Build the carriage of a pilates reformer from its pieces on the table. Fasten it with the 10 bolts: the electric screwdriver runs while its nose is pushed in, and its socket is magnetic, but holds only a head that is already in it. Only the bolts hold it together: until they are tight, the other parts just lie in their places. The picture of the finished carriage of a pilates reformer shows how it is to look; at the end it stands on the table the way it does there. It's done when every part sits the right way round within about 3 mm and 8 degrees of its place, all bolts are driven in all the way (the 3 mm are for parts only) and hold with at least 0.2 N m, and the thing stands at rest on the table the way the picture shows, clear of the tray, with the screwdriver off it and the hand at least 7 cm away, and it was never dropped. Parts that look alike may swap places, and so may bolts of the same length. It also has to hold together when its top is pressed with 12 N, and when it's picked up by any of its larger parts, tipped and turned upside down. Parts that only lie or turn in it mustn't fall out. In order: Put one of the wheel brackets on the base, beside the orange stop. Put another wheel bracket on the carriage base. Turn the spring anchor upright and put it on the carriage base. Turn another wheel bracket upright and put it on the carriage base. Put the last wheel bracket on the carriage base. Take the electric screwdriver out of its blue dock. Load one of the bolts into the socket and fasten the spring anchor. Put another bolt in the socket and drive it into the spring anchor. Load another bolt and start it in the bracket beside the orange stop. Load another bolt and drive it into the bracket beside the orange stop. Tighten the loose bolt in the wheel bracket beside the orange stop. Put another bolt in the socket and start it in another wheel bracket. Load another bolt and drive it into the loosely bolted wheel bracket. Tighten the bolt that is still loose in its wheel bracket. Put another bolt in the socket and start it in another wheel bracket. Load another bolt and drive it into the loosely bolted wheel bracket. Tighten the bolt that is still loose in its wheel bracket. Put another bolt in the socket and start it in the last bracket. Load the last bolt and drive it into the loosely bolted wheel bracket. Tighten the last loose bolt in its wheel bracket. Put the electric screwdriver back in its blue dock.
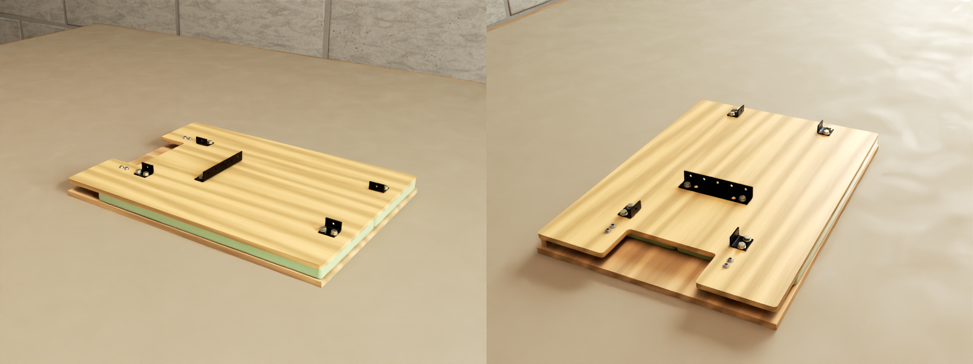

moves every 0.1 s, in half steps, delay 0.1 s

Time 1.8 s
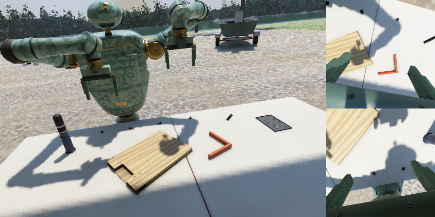C526 R430568430498600500402498480110e357512426 L518549456498600502599502516110e551491520

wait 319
R502500503502500499500
R505500509504502495500
R510500513506504491500e495504499
R516502518512504488500e493504500 L499498503e500500500
R520500525514506485500e490508499
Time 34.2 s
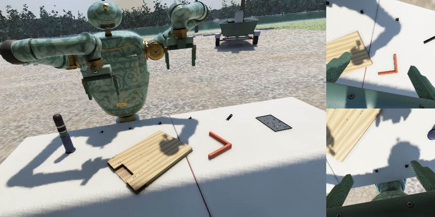C526 R432568432503600504402503482110e356513426 L518549456498600502599502516110e551492520

R526496531518508480500e487512498
R530496538523510477500e485520498 Le501500497
R535488539528514473500e483518499
R539480544532518471500e481520500
R543474549537522468500e478526499
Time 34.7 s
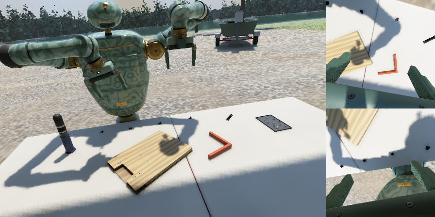C526 R441566441524594523404526495110e353516426 L518549456498600502599502516110e551491520

R547460546543526467500e475524501
R549450545551530464500e474528499
R549436538555534464500e471530501
R546422526561538465500e471532501
R543408514568544466500e468532505
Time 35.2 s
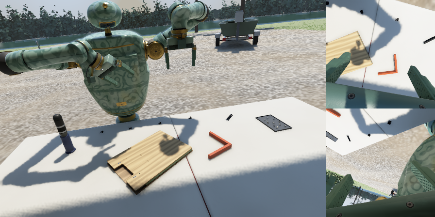C526 R454551452560565547420547538110e347522426 L518548456498600502599502516110e551491520

R537404496574546467500e466536506
R528398473579548469500e466534509
R520400448587552471500e466538509
R508406425593554472500
R495420403597556474500
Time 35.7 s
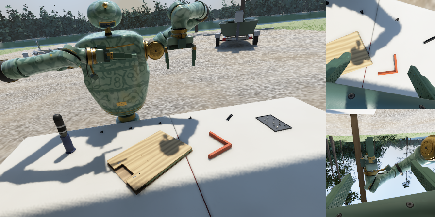C526 R462525443592509537462514591110e339530428 L518549456498600502599502516110e551491520

R479440384598556476500
R462462371596556477500
R446482364590558478500e465528519
R431496366583560483500e466524521
R420510375573560489500e466514521
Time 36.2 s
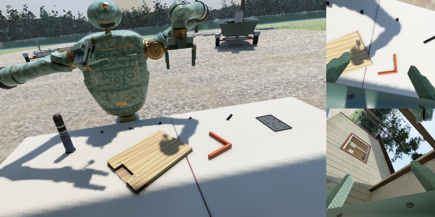C526 R451514408595480477505436577110e329538432 L518549456498600502599502516110e551491520

R410522391562558495500e467506520
R402538407559554502500e467502520
R399550430556550508500e469500521
R398558452554546512500e471498522
R399564472554542516500e471496522
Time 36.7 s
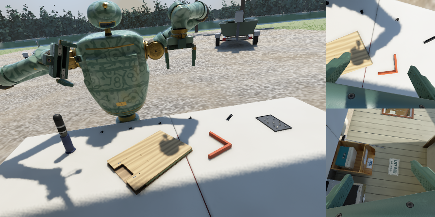C526 R425525383570508429531407520110e320539438 L518548456498600502599502516110e551491520

R404568492552536520500e475496520
R406568508547530523500e475494520
R410564522543524525500e475496520
R413556534542520526500e476494519
R420546541537516527500e481494519
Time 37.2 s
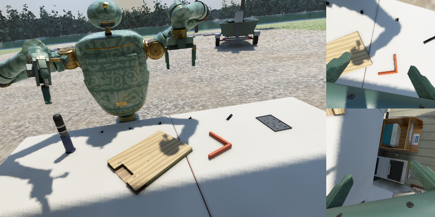C526 R399543385543552426547417469110e312539444 L518549456498600502599502516110e551491520

R426540547535512528500e483494518
R431532549532508525500e484494517
R436528545527504526500e484496517
R443520544523502523500e487496513
R449514543521500523500
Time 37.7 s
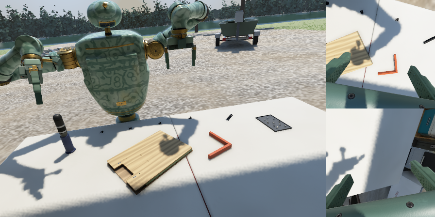C526 R380553398522578442560442444110e307538450 L518548456498600502599502516110e551491520

R456510539519498519500e490496511
R461506533515496517500 L500498500
R467504527511496514500e494498509
R473502521509498511500
R480502517508498509500
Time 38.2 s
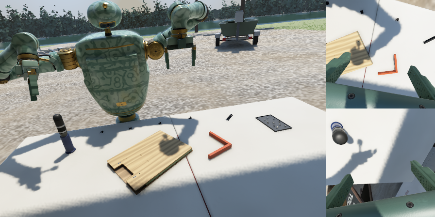C526 R369555407511588454568460439110e304536453 L518549456498600502599502516110e551491520

R487500513506498506500e499500503
R492498507502498503500
R498500504501500502500
hold
R500500500
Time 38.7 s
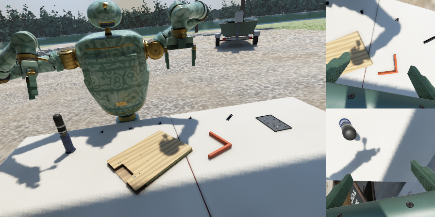C526 R367555409508590457571464439110e303536455 L518549456498600502599502516110e551491520

hold
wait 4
B496503500
B489510500
B480518500
B474523501
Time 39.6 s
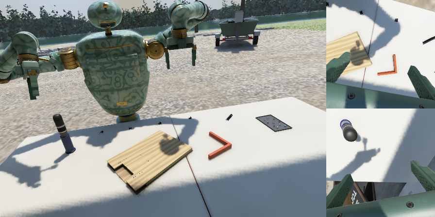C526 R368556411508590457570465439110e305536457 L519549457498600502599501516110e553491522

B473524501
B476521500
B483515500
B492507500
hold
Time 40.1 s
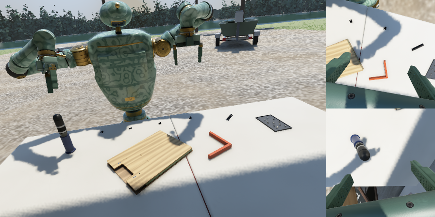C526 R377555426508590456571464439110e313536471 L529549473498600501599502516110e562491537

hold
hold
hold
hold
hold
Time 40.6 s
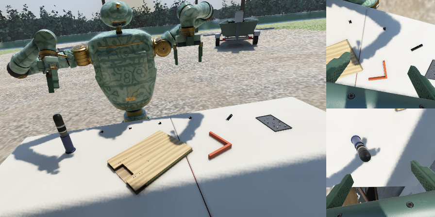C526 R378555426508590457571464439110e314536471 L529549473498600501599502516110e562491537

hold
hold
hold
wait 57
L503502501
L510510501500504500500
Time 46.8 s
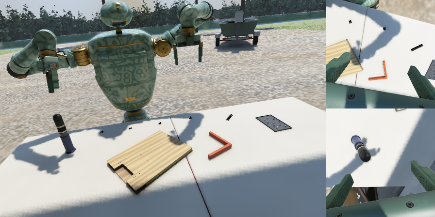C526 R378555426508590457571464439110e314536471 L529549473498600502599502516110e562491537

L522520501500508500500
L534532503500514500500
L548544502500518500500
L559554502500522500500
L566558500499524498500
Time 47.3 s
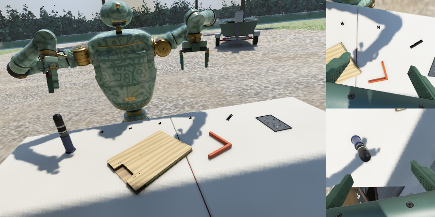C526 R378555426508590457571464439110e314536471 L538557473498600502600502504110e567500539

L568560501499524498500e529592513
L568562501500524500500
L567564502499526498500
L559566504501528497485e507594512
L545570505501532497500
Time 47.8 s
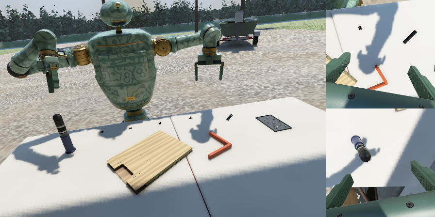C526 R378555426508590457571464439110e314536472 L556574473498600502598502480110e573524543

L533576508501538497471
L521580511499544498500
L508582514499548498476
L498582513499548498500e474600511
L484580512500546500488
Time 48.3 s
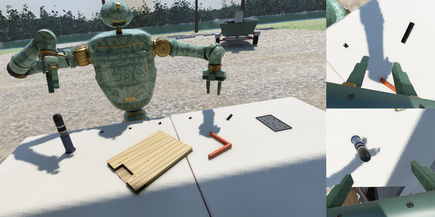C526 R378555426508590457571464439110e314536471 L562596475499600502583502444046e572551546

L469572514500544500500
L454562516501540497500e467566511
L435550516499536498500
L423540516500532500500
L417536517500532500500e477538505
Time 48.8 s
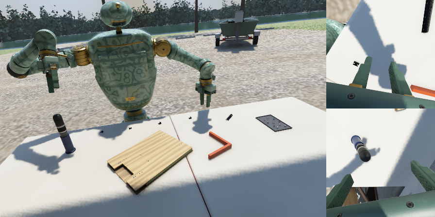C526 R378555426508590457571464439110e314536471 L549613479500600502556501417034e563571549

L419532516500530500503
L429526515500526500500e478532499
L446520512500520500500
L463514508500514500496
L480508505
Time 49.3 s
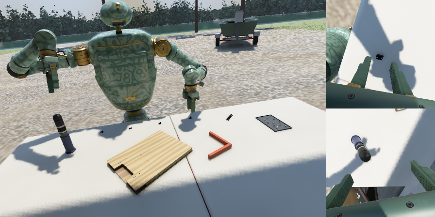C526 R378555426508590457571464439110e314536471 L531621483502600502534501406036e557580549

L492502502501502502500
hold
hold
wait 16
L500502500
L502508499
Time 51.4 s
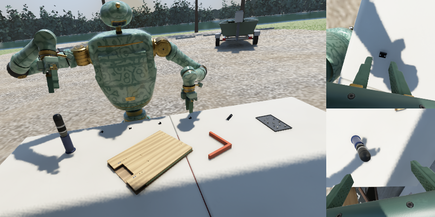C526 R378555426508590457571464439110e314536471 L529621483501600502533502405033e557580549

L502518499
L501526497e475530508
L501530497
L502532496497500499500
L502528496
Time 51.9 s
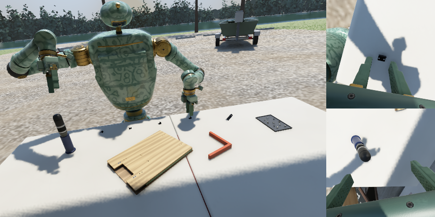C526 R378555426508590457571464439110e314536471 L530627483501600502533502405033e552586550

L500522500
L500514500
L500508500
L500504500
hold
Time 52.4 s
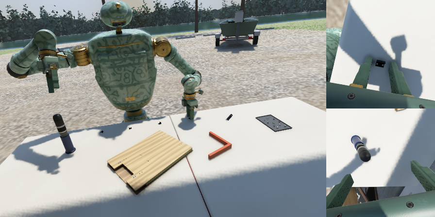C526 R378555426508590457571464439110e314536471 L530632482501600501532501405033e548590552

hold
L498500501500502500467
hold
L500500500500500500500
hold
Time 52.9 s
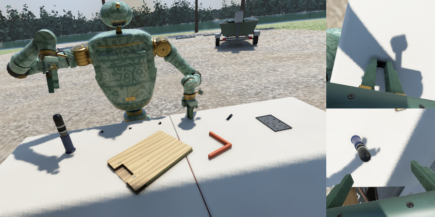C526 R378555426508590457571464439110e314536471 L530633482501600501532501405016e548590552

hold
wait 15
L500496500
L500492500
L499484498500498500500
L499474494500494500500e516488483
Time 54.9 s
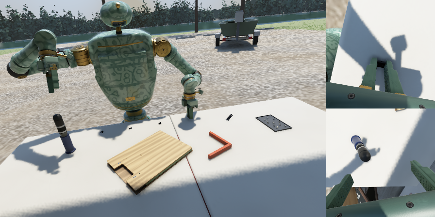C526 R378555426508590457571464439110e314536471 L530632482501600501532501405016e548589552

L494464483500486500500
L488458465501472502500
L484456451501458502500
L481456434500444500500e526472412
L480458424500436500500
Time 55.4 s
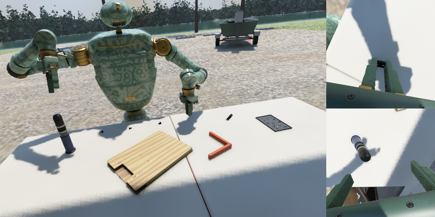C526 R378555426508590457571464439110e314536471 L527622473501600502555501417016e556583540

L478464417498434501500
L480472416498432501500e490486410
L479482419498432501500
L477488420498432501500
L478494417498432501500e467498426
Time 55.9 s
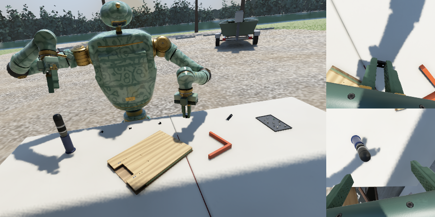C526 R378555426508590457571465439110e314536471 L522614451500600503594501466016e556578515

L478498417498432501500
L475502417497432499500
L474508415497432499500e449502435
L474518418497432499500
L477526423497436499500
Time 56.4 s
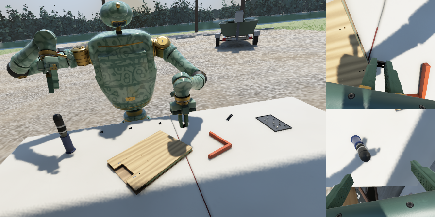C526 R378555426508590457571465439110e314536471 L516615429498600503596501529016e545576495

L480528432497444499500
L484526447497454499500
L490518464497468499500
L494510478498480501500
L497504490
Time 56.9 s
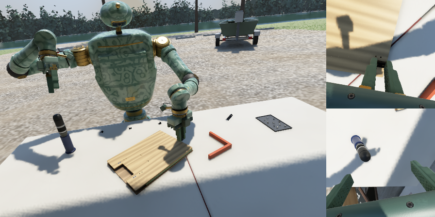C526 R378555426508590457571464439110e314536471 L512621414498600502575500567016e532576483

hold
hold
hold
L501500502
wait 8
L498504501
L497510502
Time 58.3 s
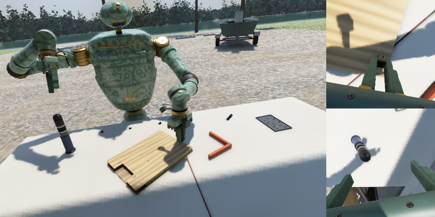C526 R378555426508590457571464439110e314536471 L511622414498600501573501568016e531576482

L495516503
L496520505
L496520505
L496516505
L498510504
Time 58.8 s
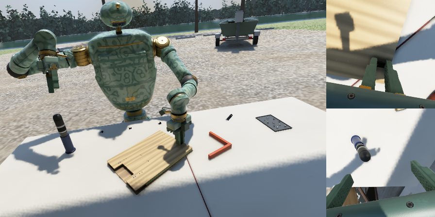C526 R378555426508590457571464439110e314536471 L510626414498600501573501568016e530578483

L499506503
hold
hold
L501504502
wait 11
L501504502500502500514
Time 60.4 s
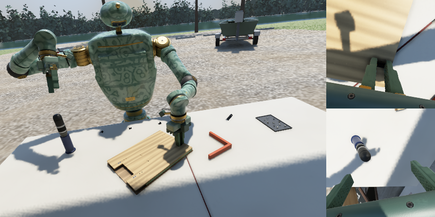C526 R377555426508590457571464439110e314536471 L510628415498600501574501568016e530578484

L501504502500502500510
hold
hold
hold
L500500500
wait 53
L500498500
L500492500
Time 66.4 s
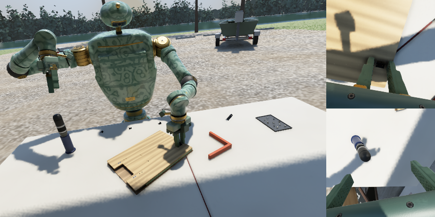C526 R378555426508590457571464439110e314536471 L510628415498600501574501567025e530578484

L499486503e497500499
L500480507500504500500
L491478520500516500500
L484480535500528500500
L478486553500542500505
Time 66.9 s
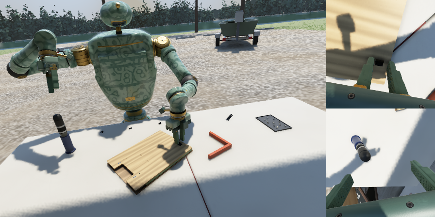C526 R378555426508590457571464439110e314536471 L509624416498600501578501563026e531578485

L471490569500554500500
L466496579503562501500
L465500582503566501500e522518540
L464500583502568499500
L464500580502566499500
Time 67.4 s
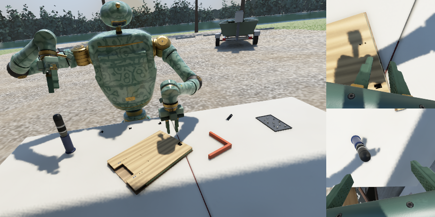C526 R378555426508590457571464439110e314536471 L502622434498600501598501518031e538582495

L463500581503566501500
L463498581501566502500e511514533
L464498580501566502504
L464500583503566501500
L468500578502562499500e517496516
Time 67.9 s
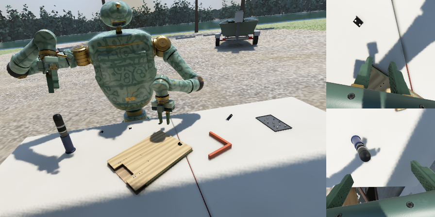C526 R378555426508590457571464439110e314536471 L492622456499600501590501457032e543586504

L470498567502554499500
L477498551503542501500
L484500535501528502500
L492500521500514500500
L496500509502506499503
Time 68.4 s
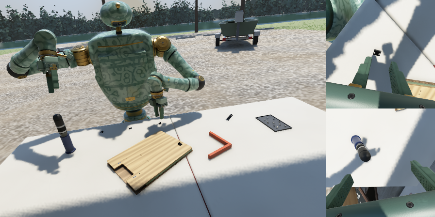C526 R378555426508590457571464439110e314536471 L485622472500600501563501422035e545586508

L499500503
L498500501500500500497
hold
L501498502
hold
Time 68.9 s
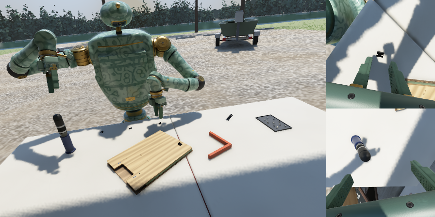C526 R378555426508590457571464439110e314536471 L484622473501600502561501421033e545586508

hold
L500500500
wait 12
L498506501
L498514501
L499522503
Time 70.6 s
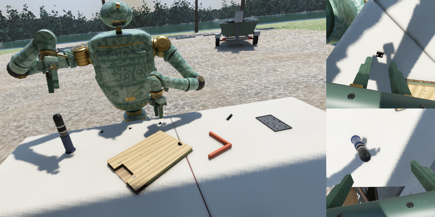C526 R378555426508590457571464439110e314536471 L484622473501600502561501421033e545586508

L499528503e486526527
L498532501
L498532501
L501526502
L501516502
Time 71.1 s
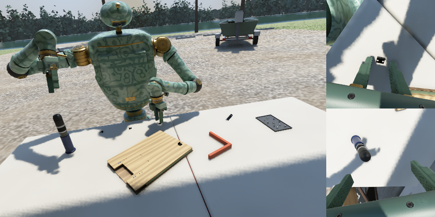C526 R378555426508590457571464439110e314536471 L484630473501600502561501421033e541592514

L501510502
hold
hold
hold
L500500500500500500468
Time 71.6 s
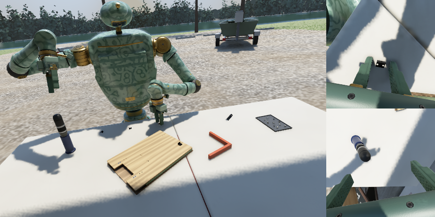C526 R378555426508590457571464439110e314536471 L484633473501600502561501421033e541593516

hold
hold
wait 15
L498496501
L498492501
L499486498500502500500
